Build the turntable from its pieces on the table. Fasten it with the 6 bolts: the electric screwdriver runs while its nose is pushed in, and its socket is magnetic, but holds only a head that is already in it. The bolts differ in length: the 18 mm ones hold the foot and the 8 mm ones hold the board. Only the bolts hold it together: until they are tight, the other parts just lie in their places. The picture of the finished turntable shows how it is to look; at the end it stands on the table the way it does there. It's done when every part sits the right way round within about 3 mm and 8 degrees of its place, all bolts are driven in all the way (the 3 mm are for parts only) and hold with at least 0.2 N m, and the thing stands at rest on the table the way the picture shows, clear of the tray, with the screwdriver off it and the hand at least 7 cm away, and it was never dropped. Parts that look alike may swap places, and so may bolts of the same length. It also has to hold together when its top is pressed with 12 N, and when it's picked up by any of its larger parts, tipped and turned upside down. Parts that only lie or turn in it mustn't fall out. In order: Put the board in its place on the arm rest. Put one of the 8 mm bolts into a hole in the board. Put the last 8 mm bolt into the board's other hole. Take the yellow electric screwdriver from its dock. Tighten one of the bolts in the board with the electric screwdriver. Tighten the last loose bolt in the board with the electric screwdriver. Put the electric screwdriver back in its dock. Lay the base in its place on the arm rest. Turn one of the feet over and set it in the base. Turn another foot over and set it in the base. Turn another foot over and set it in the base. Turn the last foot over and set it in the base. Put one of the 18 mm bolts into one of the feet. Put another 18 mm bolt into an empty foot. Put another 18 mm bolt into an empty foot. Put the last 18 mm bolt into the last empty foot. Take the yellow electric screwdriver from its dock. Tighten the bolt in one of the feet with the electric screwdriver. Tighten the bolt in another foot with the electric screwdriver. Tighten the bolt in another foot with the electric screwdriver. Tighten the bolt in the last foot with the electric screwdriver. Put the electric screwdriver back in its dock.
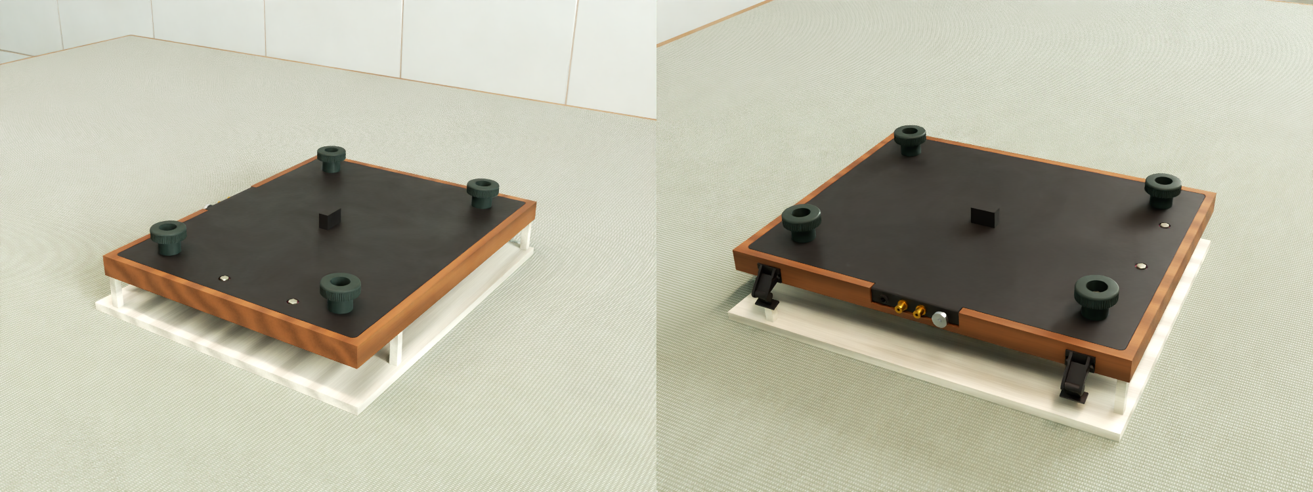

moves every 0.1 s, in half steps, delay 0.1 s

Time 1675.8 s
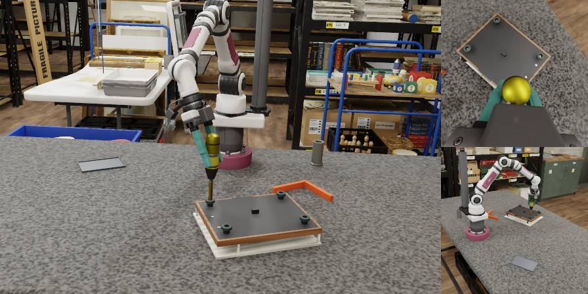C519 R502610529535590473439500421036

hold
hold
R501506498
hold
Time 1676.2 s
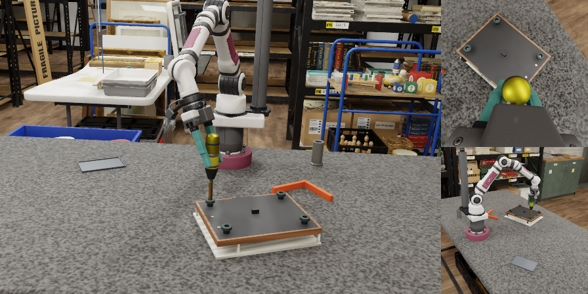C519 R502610529535590473438500421036

hold
hold
hold
R500506500
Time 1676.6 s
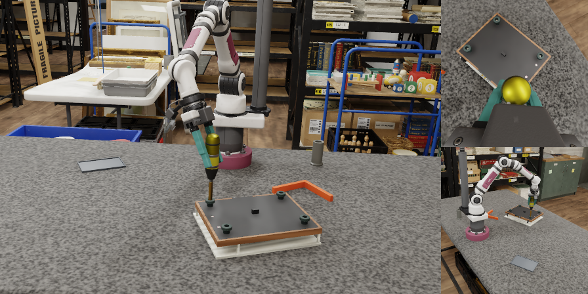C519 R502610529535590473438500421036

hold
hold
hold
hold
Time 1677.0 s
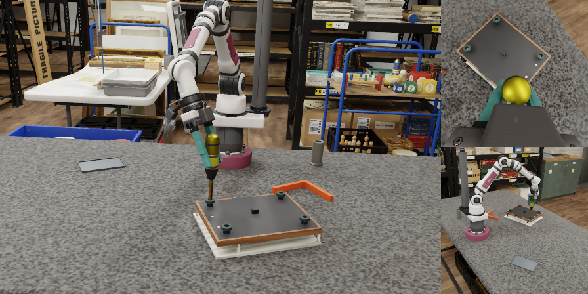C519 R502610529535590473438500421036

hold
hold
R500506500
hold
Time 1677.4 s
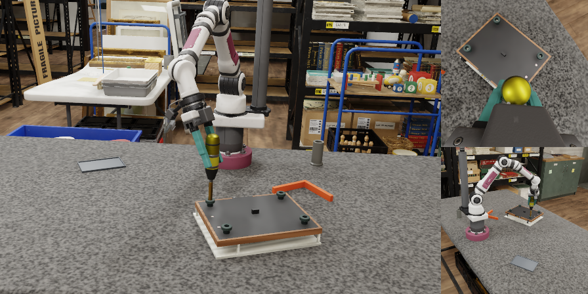C519 R502610529535590473439500421036

hold
hold
R500506500
hold
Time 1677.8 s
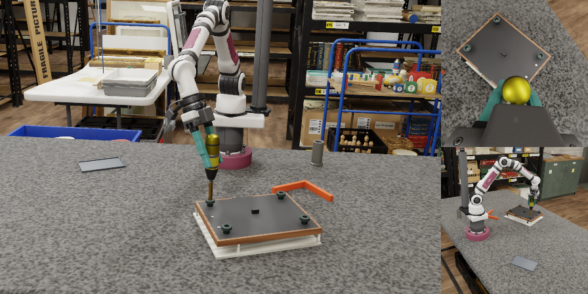C519 R502610529535590473439500421036

hold
R501506498
hold
hold
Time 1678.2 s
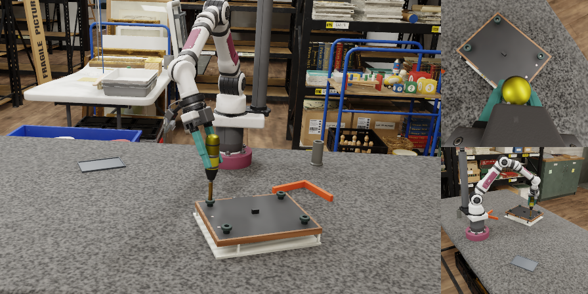C519 R502611529535590473439500420036

hold
hold
hold
hold
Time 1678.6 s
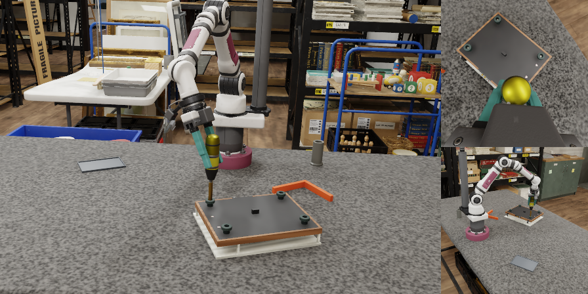C519 R502611529535590473439500421036

R503506499
hold
hold
R500508500
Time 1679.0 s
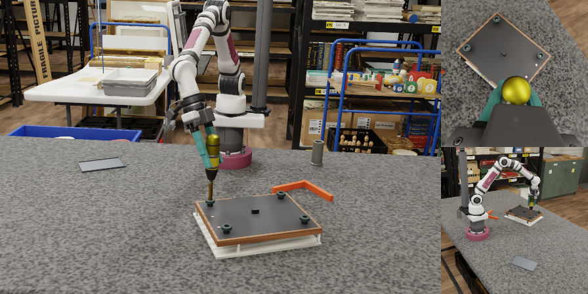C519 R502611529534590473438500421036

hold
hold
hold
hold
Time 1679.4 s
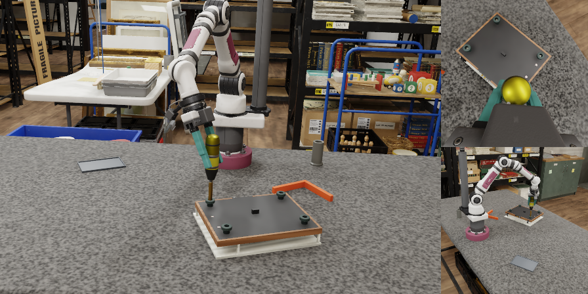C519 R502611529535590473438500421036

hold
hold
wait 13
R501506498
R502500501500494500500
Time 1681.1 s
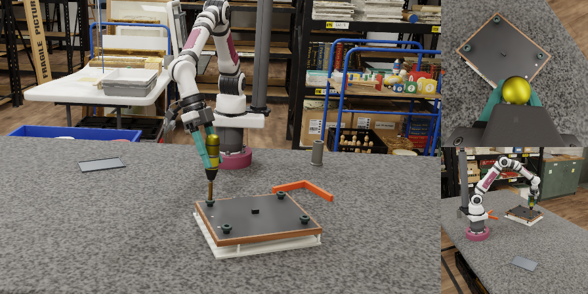C519 R502611529535590473438500421036

R502494501500492500500
R500492500500494500500
R500490500
R500484500
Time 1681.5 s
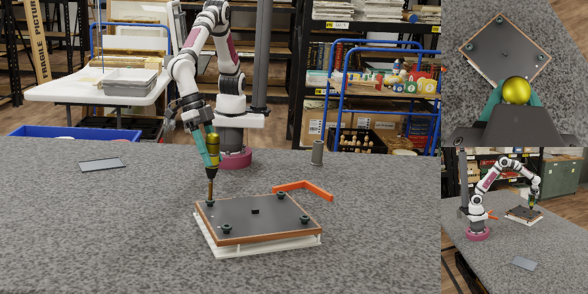C519 R502610530536590474442500419036

R500480500
hold
hold
hold
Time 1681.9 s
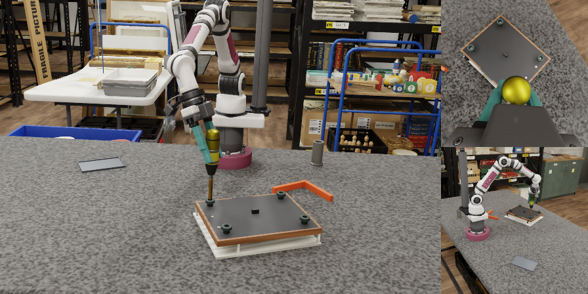C519 R502607530536590475442500419036

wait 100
R501486503
R504464506499498502500
R519456522500490504500
R541466550502478507500
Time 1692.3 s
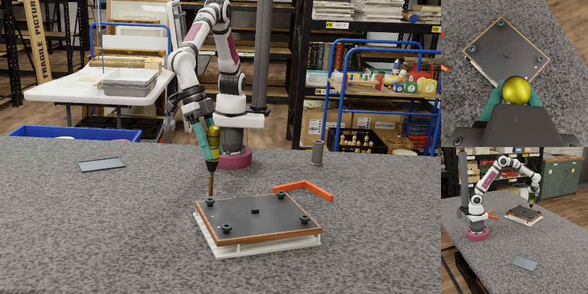C519 R502604530535590474442499418036

R554478567501470509500
R558480573501466509500
R561482575503464510500
R563484575503464510500
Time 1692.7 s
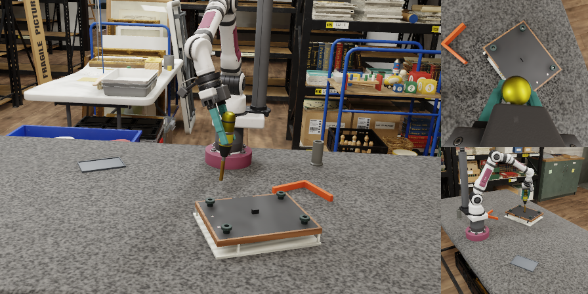C519 R513598543533592481459496409036

R563484575503464508500
R563486577504464506500
R562488579504464506500
R562490579504464506500
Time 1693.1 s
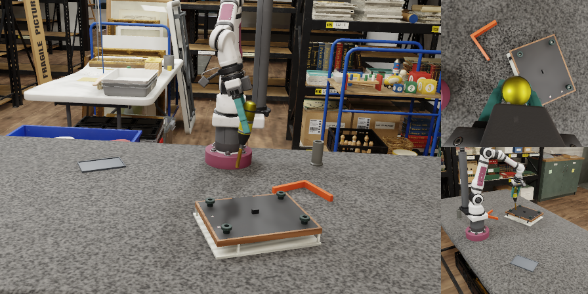C519 R527595560530595490485495401036

R562490579505464504500
R562490579506464502500
R560490578506462502500
R561492577506462502500
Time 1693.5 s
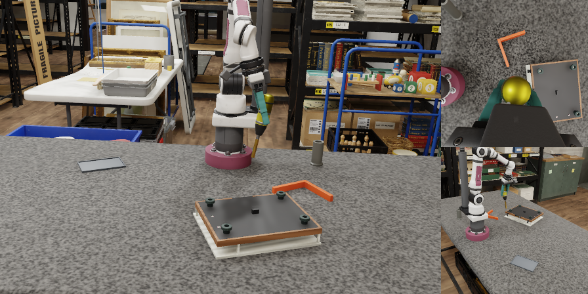C519 R540593578527596500511497401036

R561496577506464500500
R560498578507464498500
R557498575507466498500
R549496568505468498500
